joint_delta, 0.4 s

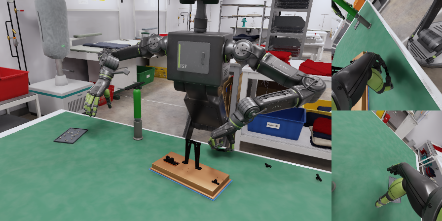R joints 20 74 -26 131 48 -70 50, 410 -309 137, 0 0 -100, 100 0 0, 96, tips 15 -12 123, 21 106 124, 4 106 125, -13 107 122, -28 104 102. L joints 21 69 -46 122 80 -57 -50, 318 231 20, 8 11 -99, -5 99 11, 15, tips 17 -25 107, 18 -67 108, 6 -44 66, -10 -42 59, -21 -40 54. Torso joints 392. Base. Camera 1268 457 562, -83 -43 -36, -46 89 1

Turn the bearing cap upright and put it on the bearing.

R500500500500499499500500r500500500 L382563516600222669697497t500498499i500504499m500500500r500501500l500500500 B500500500
